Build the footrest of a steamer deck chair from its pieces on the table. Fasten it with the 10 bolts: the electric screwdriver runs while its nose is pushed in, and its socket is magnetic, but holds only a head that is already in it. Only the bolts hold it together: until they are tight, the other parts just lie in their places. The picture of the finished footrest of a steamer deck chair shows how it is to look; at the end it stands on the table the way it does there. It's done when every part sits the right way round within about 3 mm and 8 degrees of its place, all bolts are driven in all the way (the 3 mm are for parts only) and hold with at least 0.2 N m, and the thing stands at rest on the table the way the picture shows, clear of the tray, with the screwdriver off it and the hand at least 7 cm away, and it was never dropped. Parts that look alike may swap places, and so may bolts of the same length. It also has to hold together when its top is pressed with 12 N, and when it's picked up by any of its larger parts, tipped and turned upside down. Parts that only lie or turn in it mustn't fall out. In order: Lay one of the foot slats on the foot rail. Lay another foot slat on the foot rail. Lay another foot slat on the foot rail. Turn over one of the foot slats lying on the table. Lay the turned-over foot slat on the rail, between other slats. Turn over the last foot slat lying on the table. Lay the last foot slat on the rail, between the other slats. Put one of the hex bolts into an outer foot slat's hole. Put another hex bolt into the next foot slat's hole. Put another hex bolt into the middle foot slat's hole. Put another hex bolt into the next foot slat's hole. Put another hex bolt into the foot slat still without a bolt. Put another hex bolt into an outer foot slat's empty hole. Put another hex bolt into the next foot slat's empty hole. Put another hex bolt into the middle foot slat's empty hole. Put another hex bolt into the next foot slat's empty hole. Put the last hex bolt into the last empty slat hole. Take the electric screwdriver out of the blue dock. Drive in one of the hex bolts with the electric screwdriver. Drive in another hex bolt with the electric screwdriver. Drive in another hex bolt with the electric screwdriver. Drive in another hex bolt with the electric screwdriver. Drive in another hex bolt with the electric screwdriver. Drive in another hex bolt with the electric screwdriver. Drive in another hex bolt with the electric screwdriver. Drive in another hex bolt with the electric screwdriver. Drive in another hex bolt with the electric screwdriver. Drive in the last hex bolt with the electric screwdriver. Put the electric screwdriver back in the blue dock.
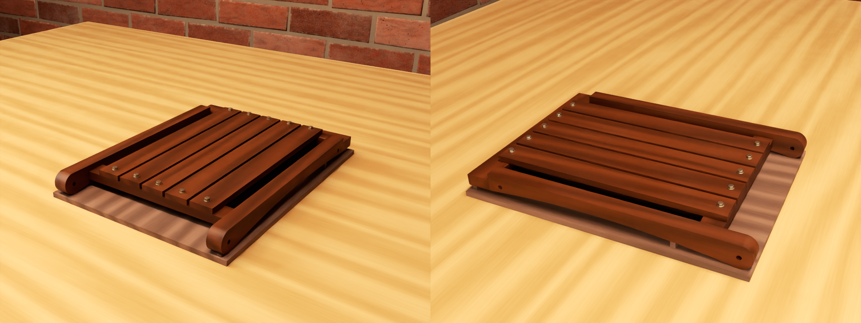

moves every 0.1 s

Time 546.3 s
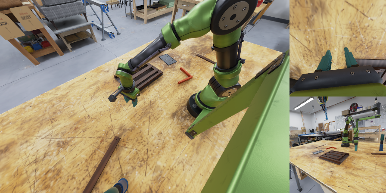C555 R483617321500600501416500554042e546513319

R482501449499494500500e487509495
R482502449499494500500e485512494
R483502449500494500500e484514492
R483502451500495500500e482516493
R483504454500495500500e481519494
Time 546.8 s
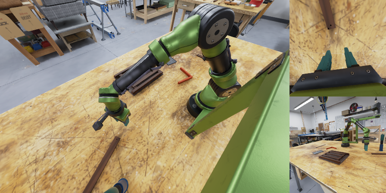C555 R473618294500600500411500546042e538520315

R484507459500496500500e481520493
R487512465499497500500e482520493
R492517476499498501500e485518497
R495519487
R497516495500499500500e491511502
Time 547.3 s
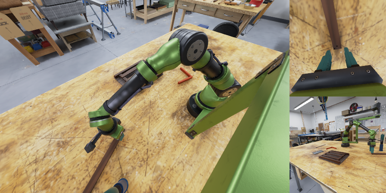C555 R468626281500600500409500542042e529530312

R499512499
hold
hold
R500500500
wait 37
R499502500
